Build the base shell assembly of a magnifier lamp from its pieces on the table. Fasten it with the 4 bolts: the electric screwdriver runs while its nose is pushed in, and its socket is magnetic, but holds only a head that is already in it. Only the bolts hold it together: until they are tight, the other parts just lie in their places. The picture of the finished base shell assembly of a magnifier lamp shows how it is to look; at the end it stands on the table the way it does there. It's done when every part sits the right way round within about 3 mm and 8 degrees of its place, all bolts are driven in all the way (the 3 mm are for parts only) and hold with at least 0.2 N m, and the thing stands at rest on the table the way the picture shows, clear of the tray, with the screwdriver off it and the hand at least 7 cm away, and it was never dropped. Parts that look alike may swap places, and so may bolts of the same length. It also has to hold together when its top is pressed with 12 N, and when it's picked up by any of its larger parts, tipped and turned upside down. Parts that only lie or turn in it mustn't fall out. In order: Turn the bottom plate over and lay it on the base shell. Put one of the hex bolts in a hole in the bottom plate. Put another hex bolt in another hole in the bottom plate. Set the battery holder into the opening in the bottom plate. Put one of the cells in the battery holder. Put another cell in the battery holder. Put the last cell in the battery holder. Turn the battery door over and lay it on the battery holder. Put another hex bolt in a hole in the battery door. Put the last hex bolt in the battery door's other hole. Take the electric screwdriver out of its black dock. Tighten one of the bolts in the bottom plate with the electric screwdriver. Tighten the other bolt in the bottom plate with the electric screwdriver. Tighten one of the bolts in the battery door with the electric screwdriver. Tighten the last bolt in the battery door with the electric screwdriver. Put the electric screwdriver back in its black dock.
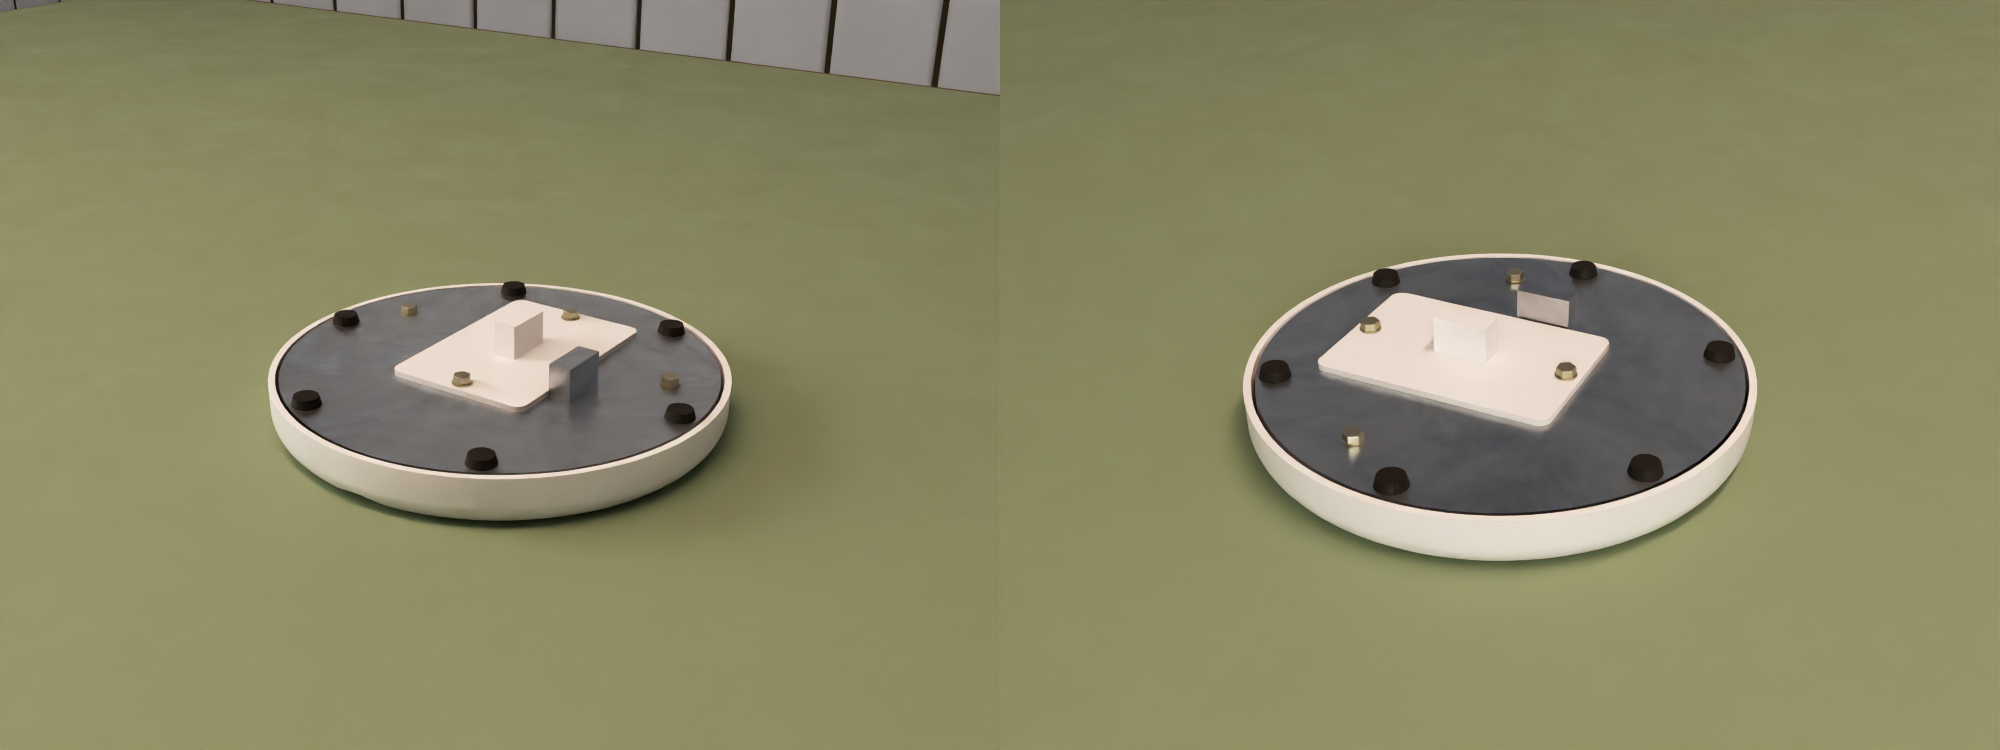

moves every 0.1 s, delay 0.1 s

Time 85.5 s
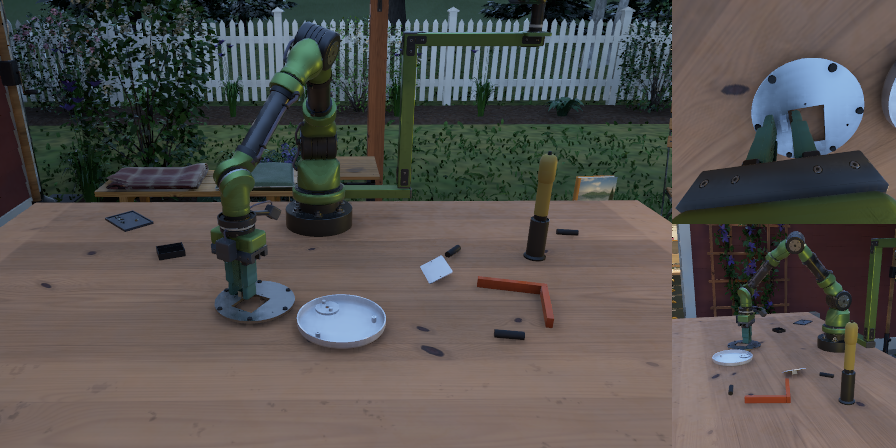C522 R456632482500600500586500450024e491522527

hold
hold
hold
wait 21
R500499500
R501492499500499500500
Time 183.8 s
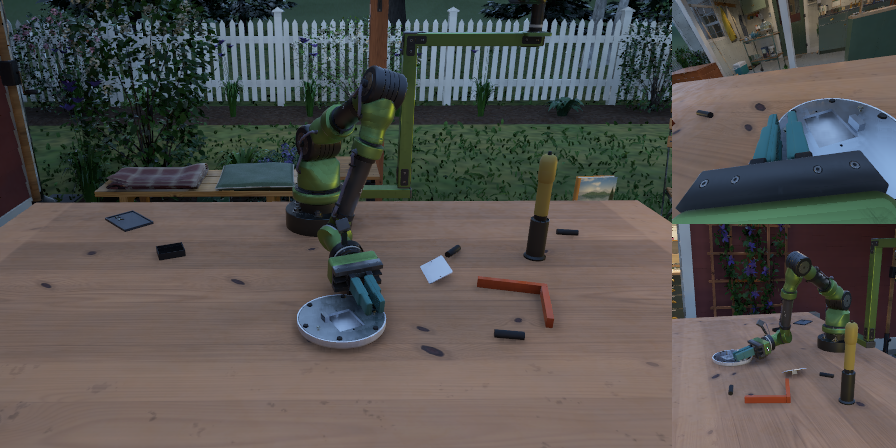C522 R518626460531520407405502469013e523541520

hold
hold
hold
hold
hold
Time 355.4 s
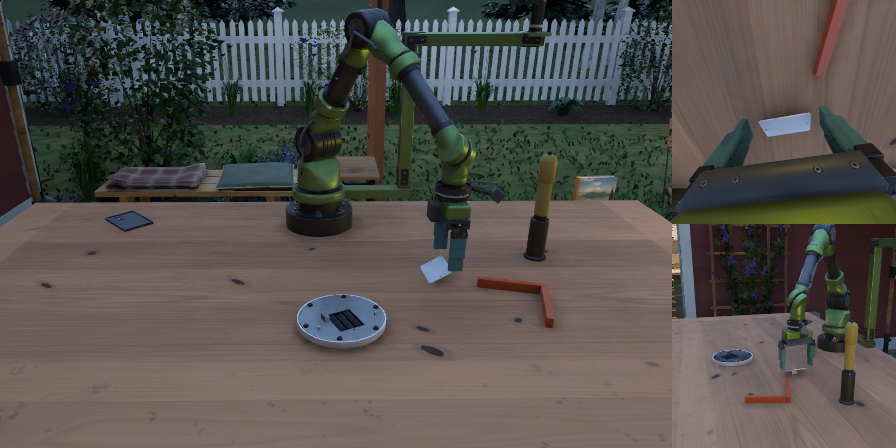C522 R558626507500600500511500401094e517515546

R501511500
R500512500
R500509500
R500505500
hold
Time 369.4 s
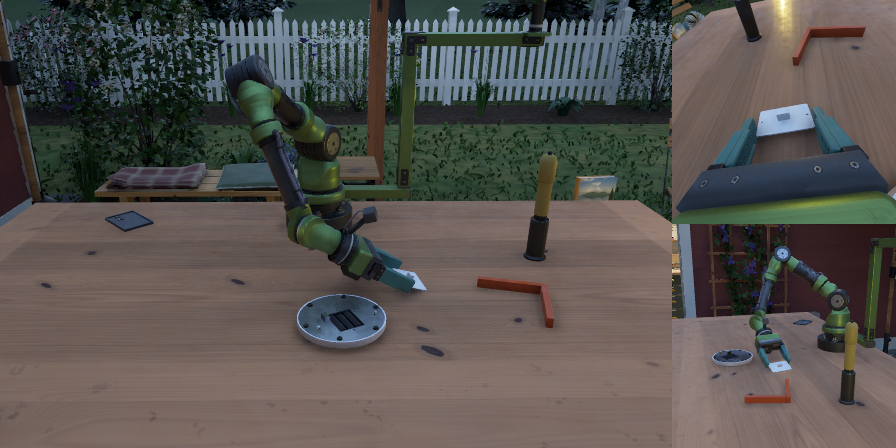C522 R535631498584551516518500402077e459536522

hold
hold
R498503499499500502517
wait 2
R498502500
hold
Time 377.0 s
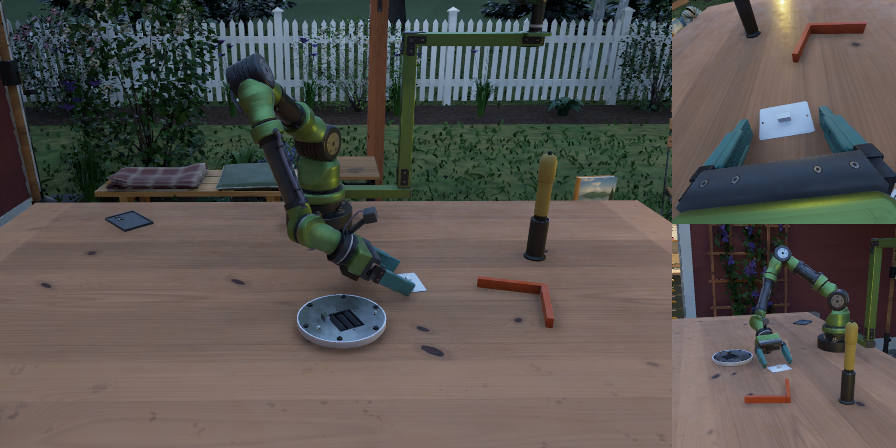C522 R535631498584553515518500402094e460536522

R496483501497494503500
R498485504493488506460
R500488506489481510460
R502491508487475513460
R503493508485472514460
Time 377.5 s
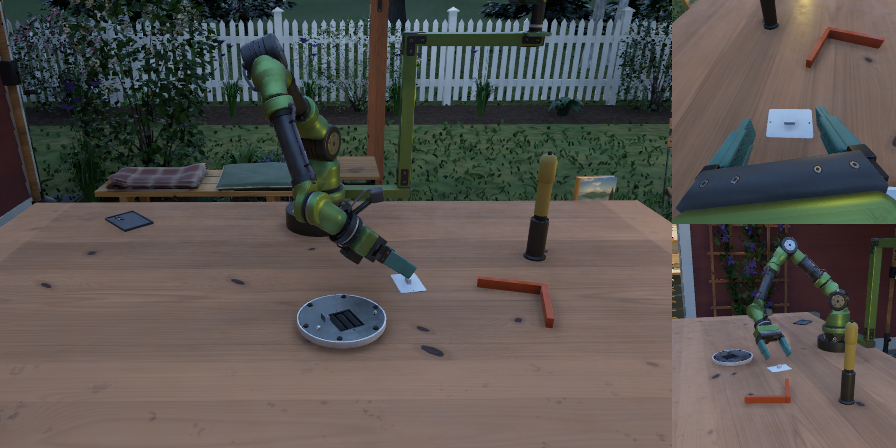C522 R533624499575562523534493406085e466527527

R502496506483471514460
R501499504483471514467
R501501502483471513500
R501502500483471512500
R501503498482470511500
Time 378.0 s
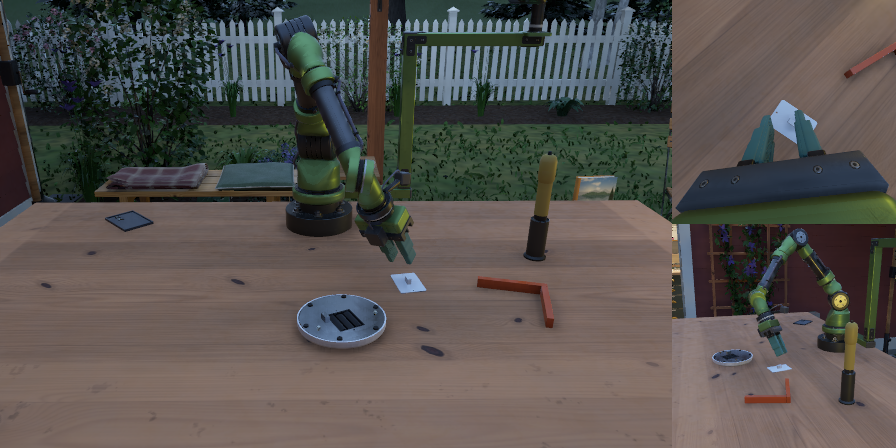C522 R534622502541586532579484441031e482519531

R502503496482470511500
R503502496482471511500
R504501494482473509500
R505501494484476508500
R504505495488481506500
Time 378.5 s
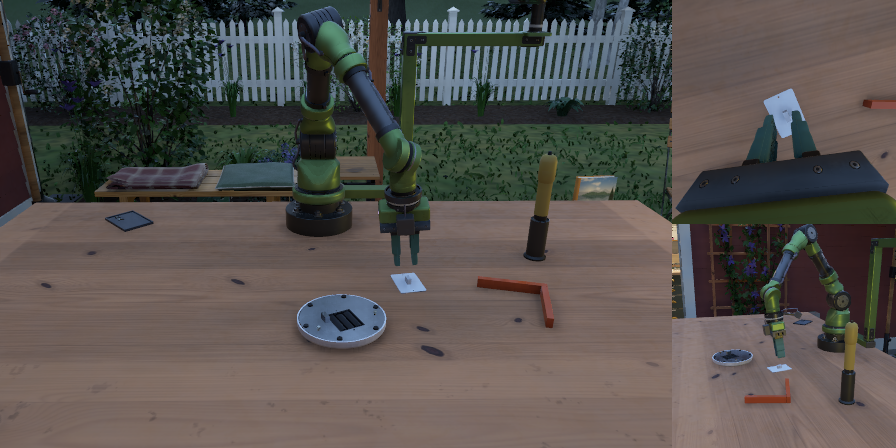C522 R536623500509599514600491495024e493515536

R503510496491486504500
R501513498495492503500
R501512500
R500507500
R500503500
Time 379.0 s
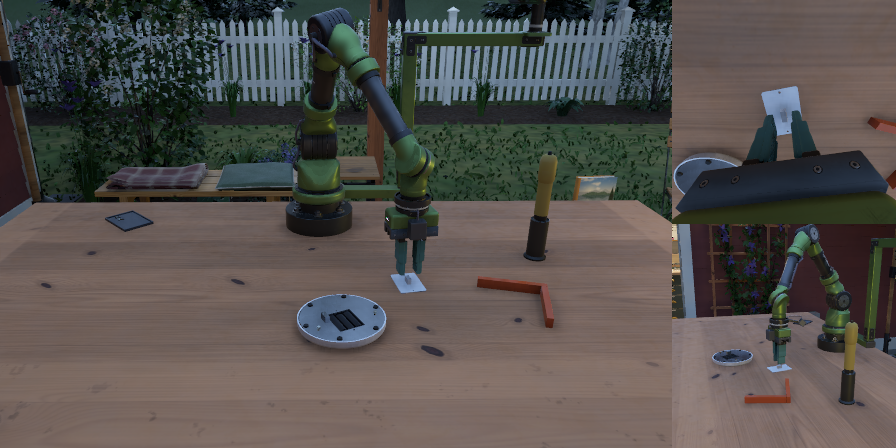C522 R537629498500600501598500518024e498515536

Re497501498
hold
hold
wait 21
R500504500
R500509500
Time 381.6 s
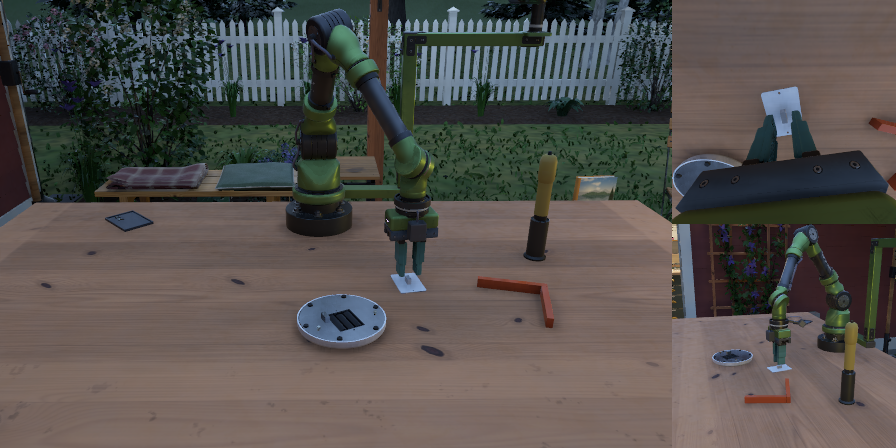C522 R537629498500600501598500518024e498516535

R499511500
R499510500
R500507500
hold
hold
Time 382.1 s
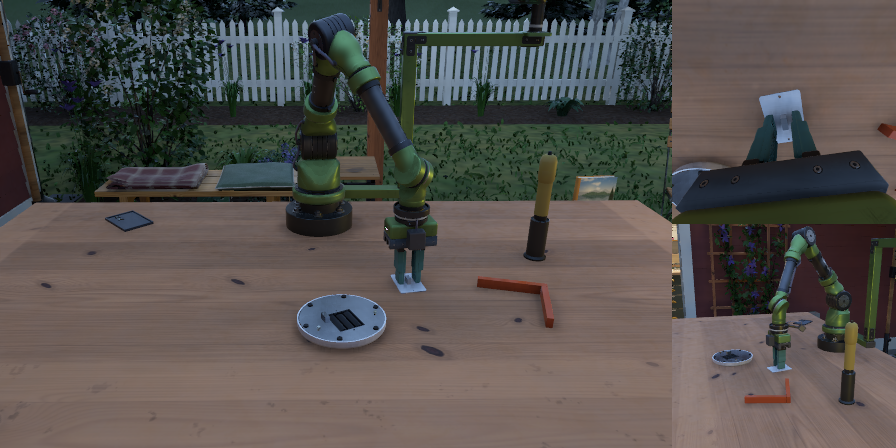C522 R537633498500600501598500518024e499518533

R500499500499500500494
hold
R500500501500500500494
R500500501500500500494
R500500500500500500494
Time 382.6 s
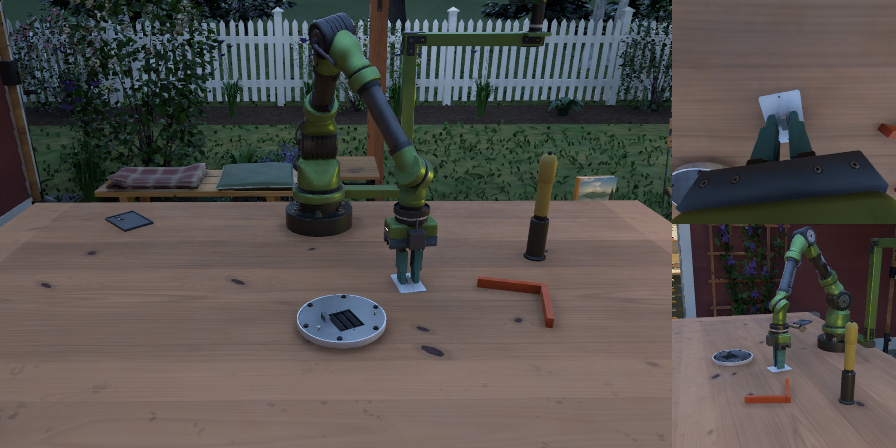C522 R537633498500600500598500518018e499518533

R500500500
R500500500500500500494
R500500500500500500496
hold
hold
hold
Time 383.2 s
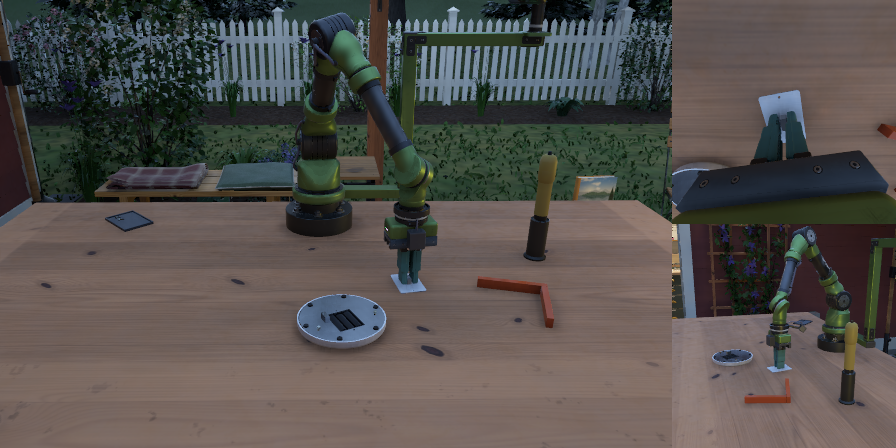C522 R537633498500600500598500518012e499518533

R500500500500500500497
hold
hold
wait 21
R500499500
R499493499
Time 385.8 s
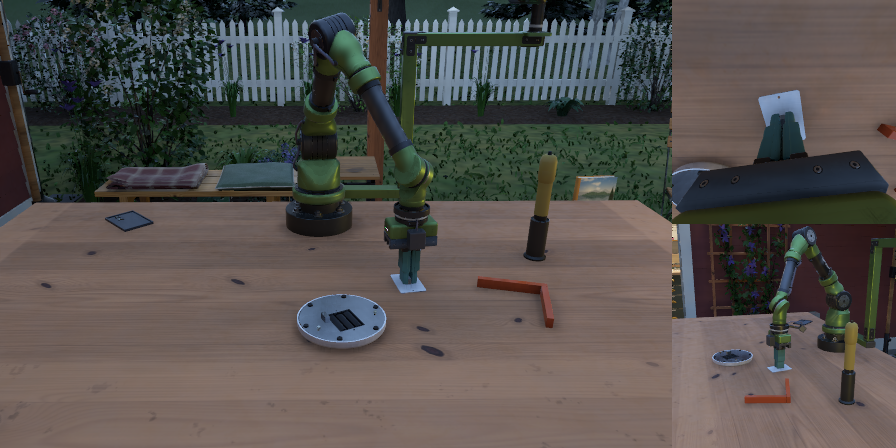C522 R537633498500600500598500518007e499518533

R498486498500499500500
R493483491500498500500
R487484483500497500500
R480487474500495500500
R475490468500494500500
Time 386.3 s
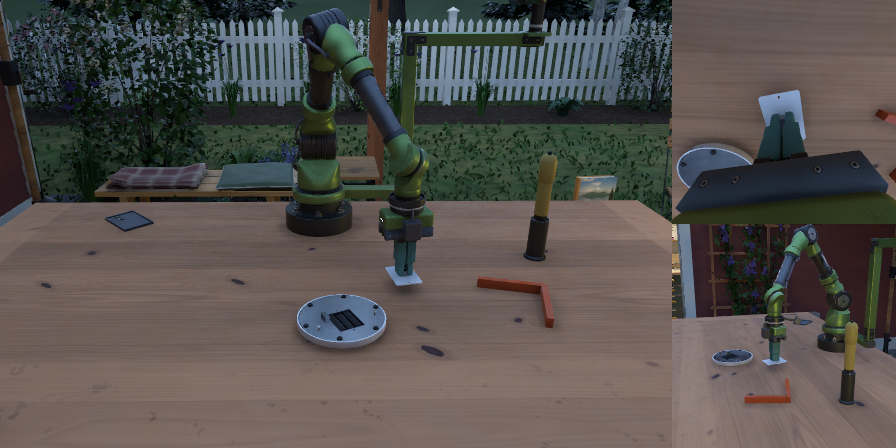C522 R534627494500600500598500521007e496516536

R472492464500493500500
R471493463500493500500
R470494463500493500500
R471495463500493500500
R472497464500493500500
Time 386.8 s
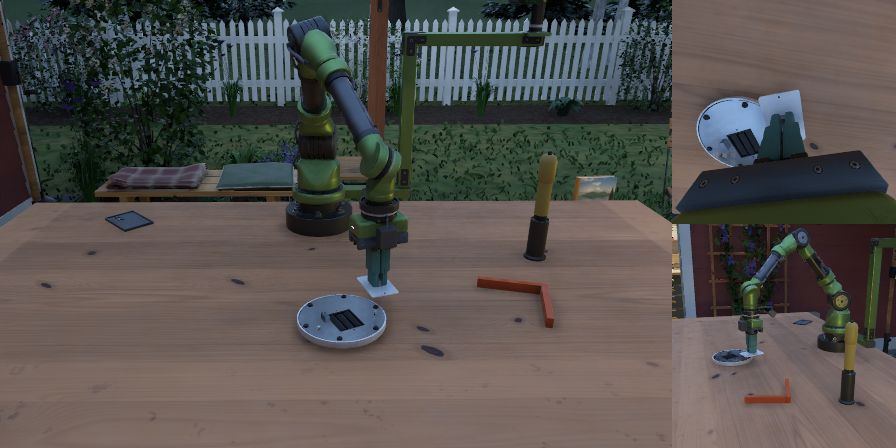C522 R518622474501600500594499534007e488519530

R474499467500494500500
R478501472499495500500
R483504477499496500500
R489509485500497500500
R493513491500498500500
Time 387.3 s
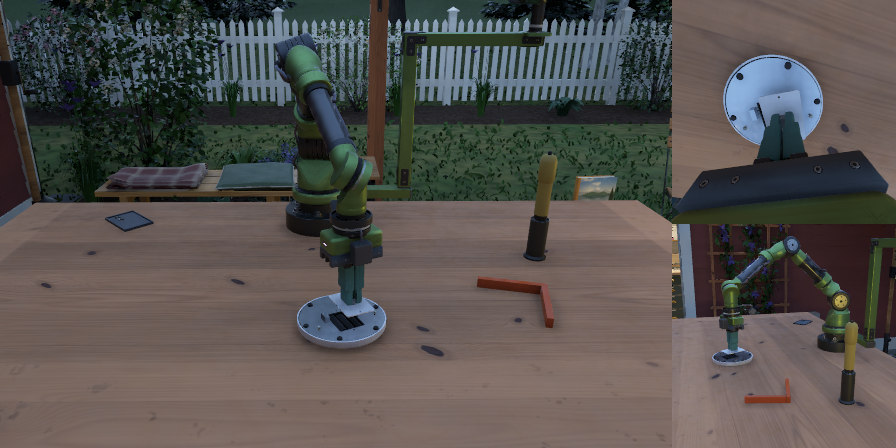C522 R506623459501600501590499543007e483526523

R497513495
R499510498
R500506500
Re496501499
hold
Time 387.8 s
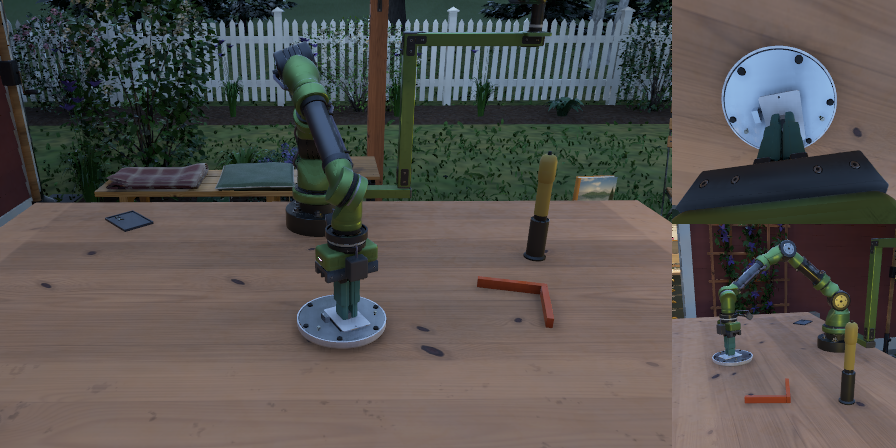C522 R505628457501600500590499544007e482530519

hold
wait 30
R499501499
hold
R499502500
R499502500
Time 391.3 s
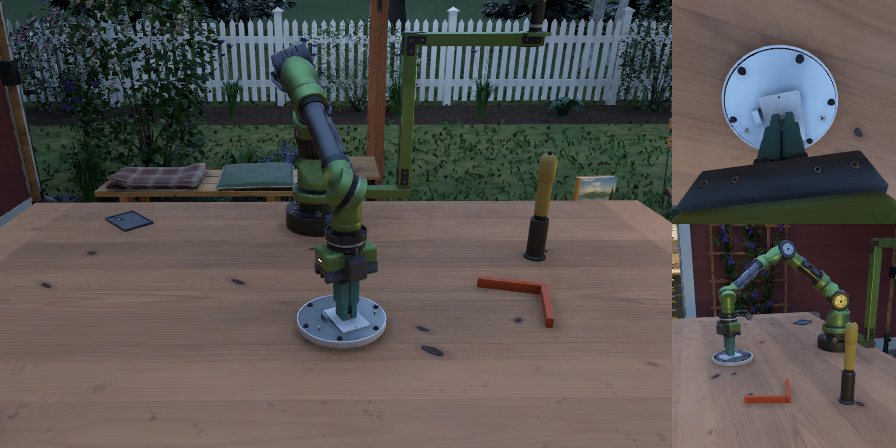C522 R505628457501600500590499544007e481531519

R498502500
hold
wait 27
R500500499500500500510
hold
hold
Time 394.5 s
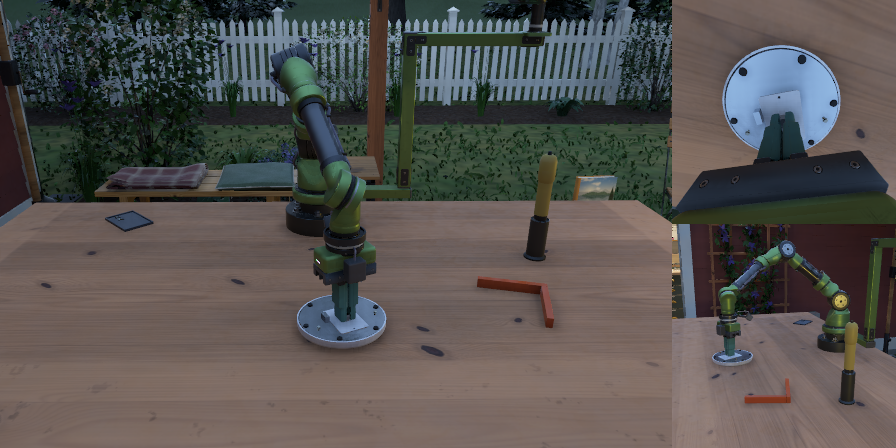C522 R504629457501600500590499544007e481531519

hold
hold
hold
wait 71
R500494500
R500486501500500500505
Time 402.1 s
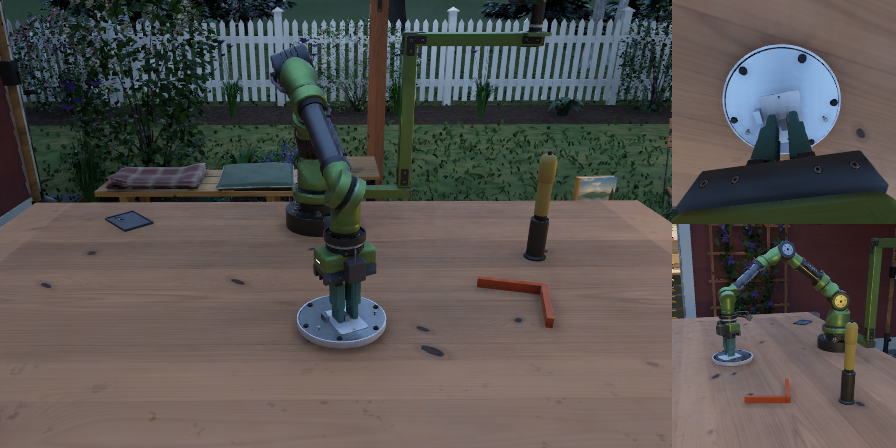C522 R504629457501600500590499544017e481531519

R498482502500502500500
R494483505502506500500
R487488510504513500500
R480493516505521501497
R472497523507529501500
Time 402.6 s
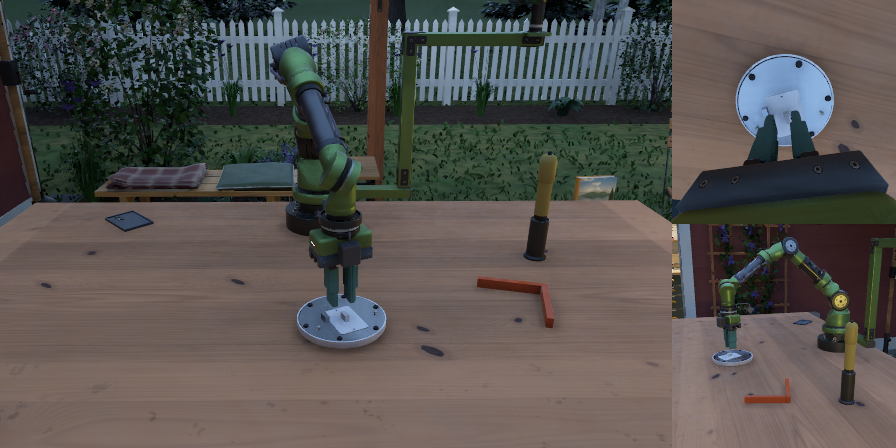C522 R502621459501600503594498535022e480527522

R467497526508534501500
R465497529509537502500
R466499530509539502500
R465500530509539502500
R465499530509538503500
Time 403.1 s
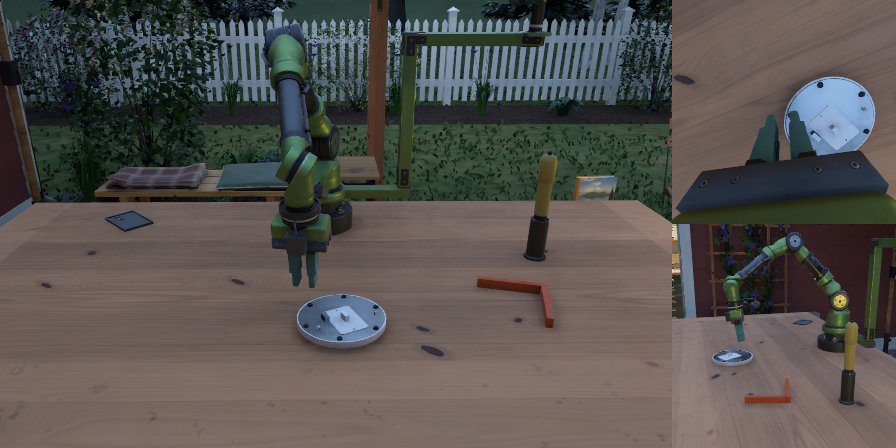C522 R485620473504599516596500473019e476521529

R466499530509538503500
R466500530509539504500
R466500530509539504500e489495512
R466500531508538504500
R466501531508538505500
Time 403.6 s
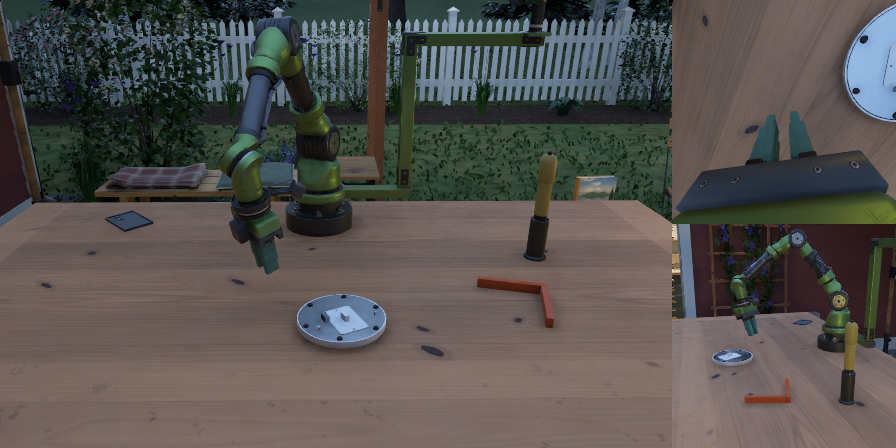C522 R466620489514596525554514417019e472518535

R467501530508538505500
R466500530509538505500
R466500529509538505500
R466500529508538505500
R466501530508538506500
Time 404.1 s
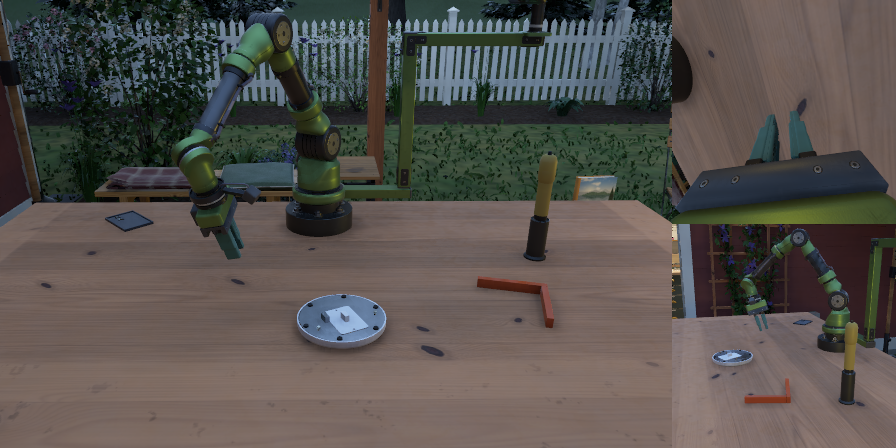C522 R448620505524594526486530406019e467516540

R466501529508537506500
R467501528508536506500
R470501526507533505500
R473501524506529505500
R477501520505524504500
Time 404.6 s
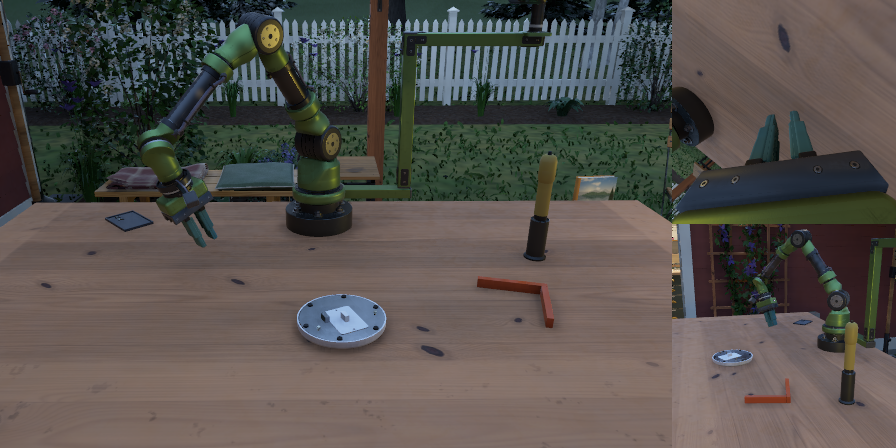C522 R431620520530593520428536441019e462517543

R481501516504520504500
R485501512503516503500
R488501510502512502500e493501504
R487501511503513502500
R484501514504517503500
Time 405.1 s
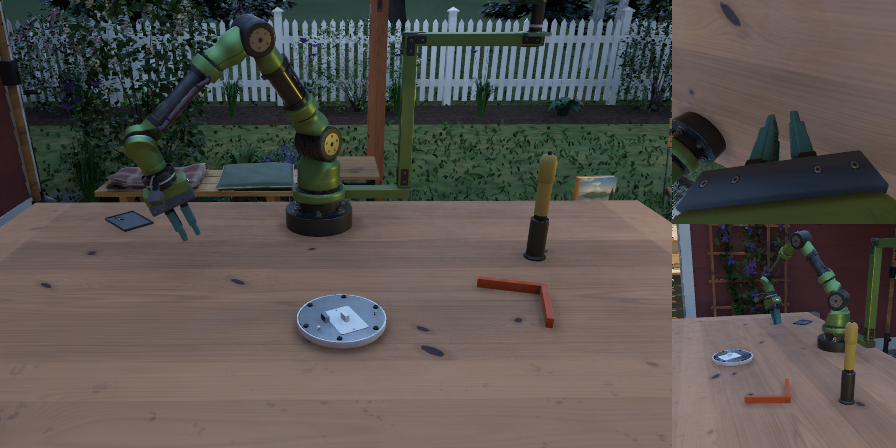C522 R421621528531594515410535472019e458518544

R477501520504523504500
R470501525505530506500
R466502529506535507500
R464502532506537507500
R462503534506538507500
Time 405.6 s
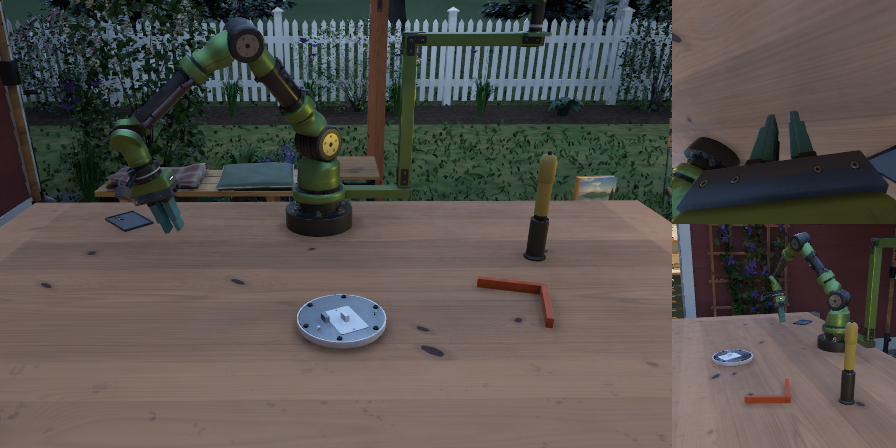C522 R408622540529595509406527520019e453521545

R462503535506538507500
R462503536506537508500
R461502536505537508500
R461502536504537508500e480517501
R462502537504536509500e480521498
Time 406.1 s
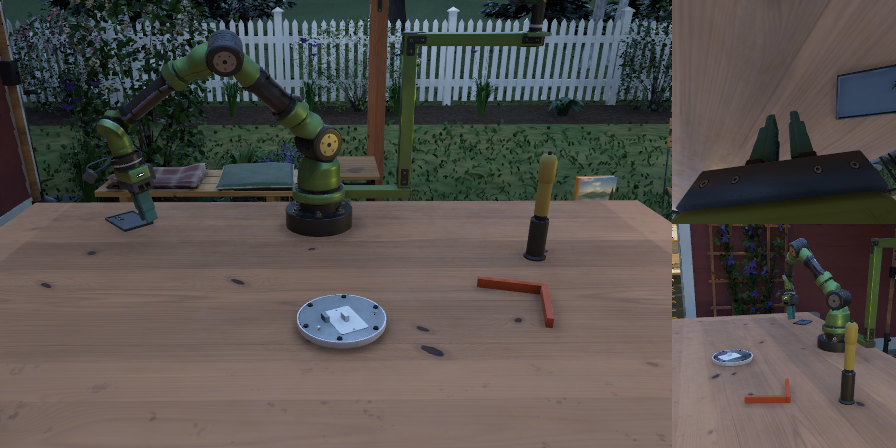C522 R389623557521598502434513574019e442528547

R463502535504533509500e481523496
R466501533503530508500e481526495
R471502529502526507500e483525497
R475503525502522507500e485524498
R481508519501517506500
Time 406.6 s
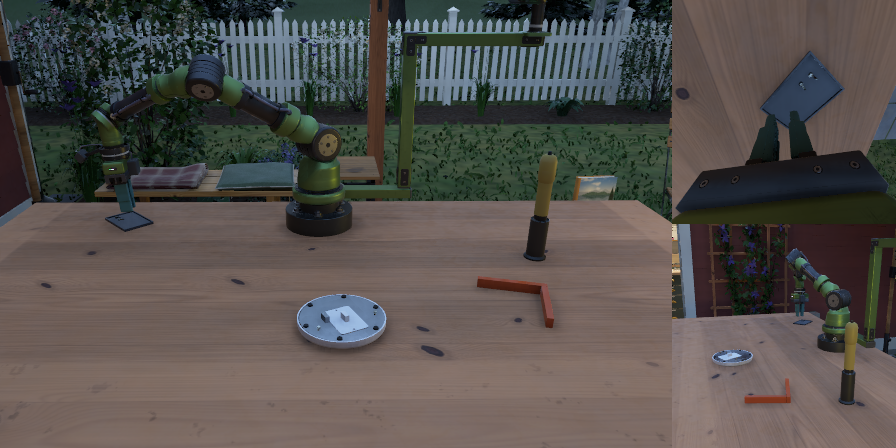C522 R369624577506600499493501600019e432540546

R487514513501511504500e489521498
R493515507501506502500
R498512503e496514495
R500507501
hold
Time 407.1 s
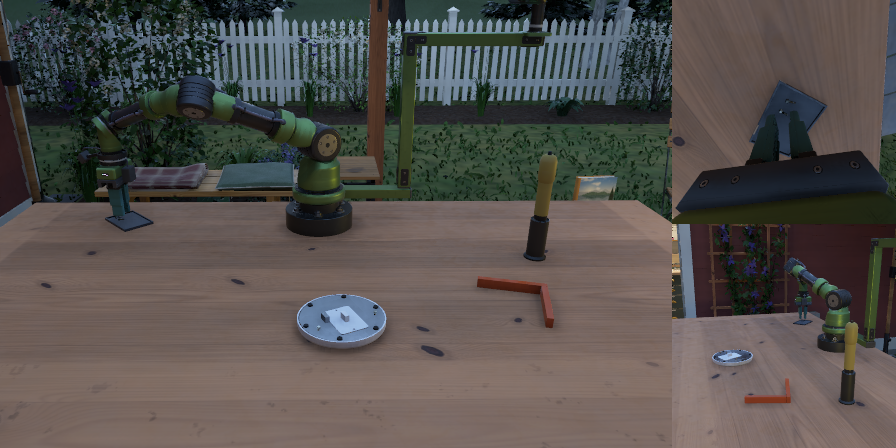C522 R363629583500600500512500599019e427550545

hold
hold
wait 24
R500501500
R500503500500499500500
R500505499500498500500
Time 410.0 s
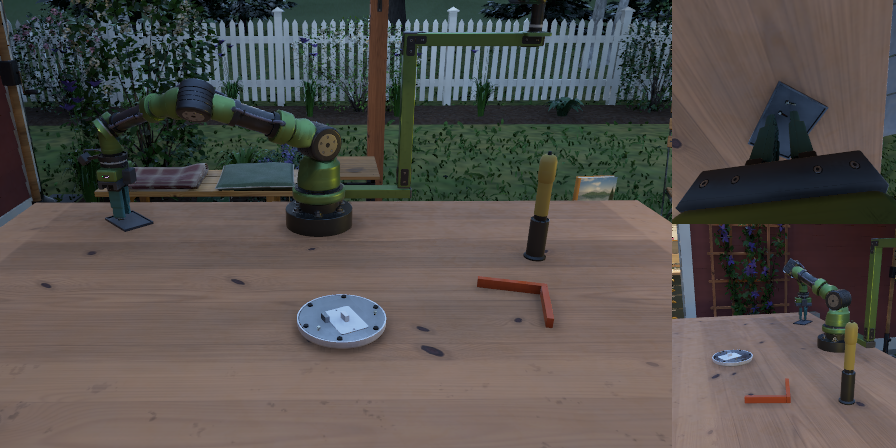C522 R363631583500600500512500599019e427551544

R500506500
R500505500
R501505500
R501505500
R500505500
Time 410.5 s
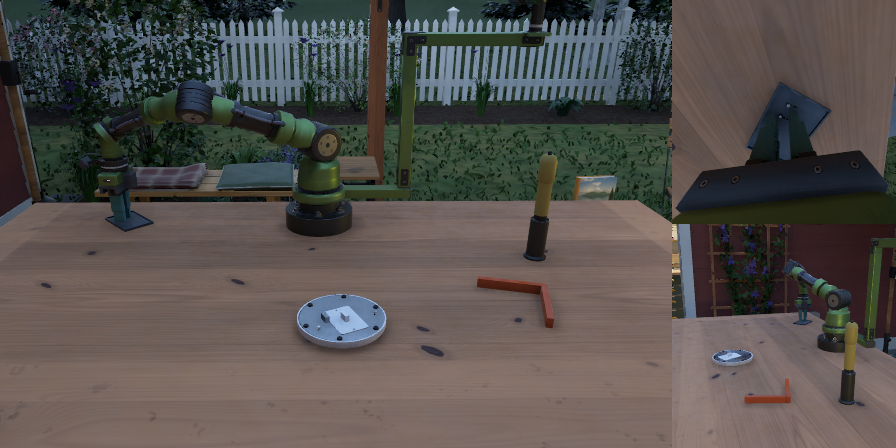C522 R363633583500600500510500599019e426552544

R500504500
R500500500
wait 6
R499500500500500500497
R499500500500500500508
R500500500
R501500500500500500497
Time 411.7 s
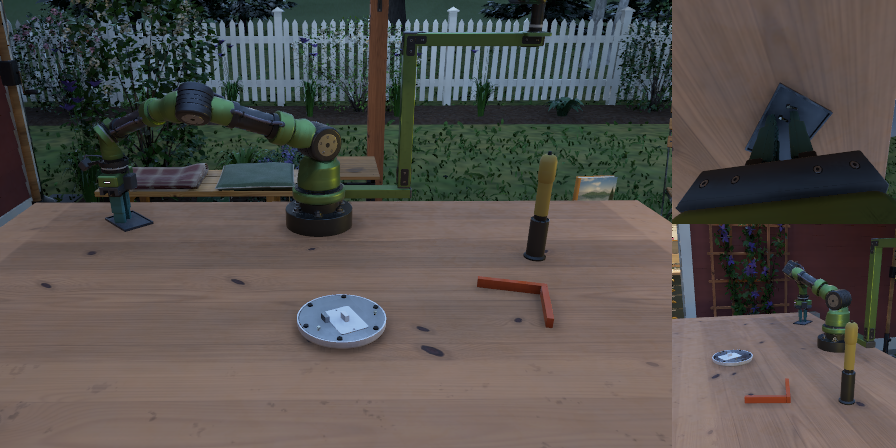C522 R363634583500600500510500599017e426552544

hold
R500500500
R500500500500500500497
hold
R500500500500500500497
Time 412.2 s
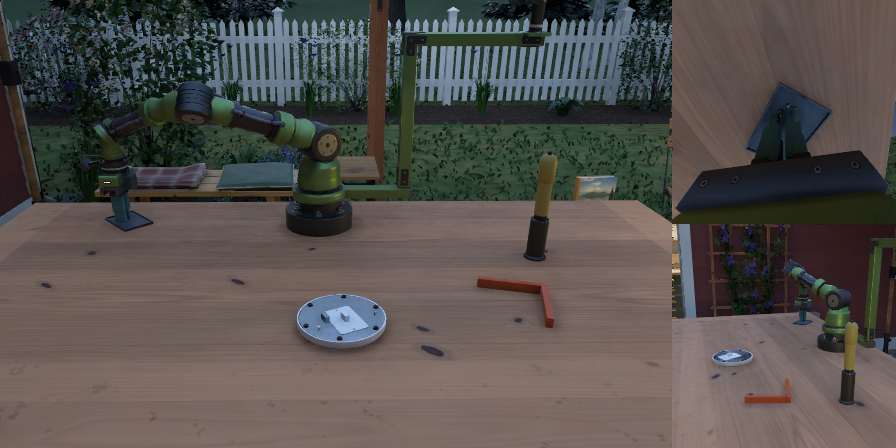C522 R363634583500600500510500599011e426552544

hold
R500500500500500500497
hold
hold
hold
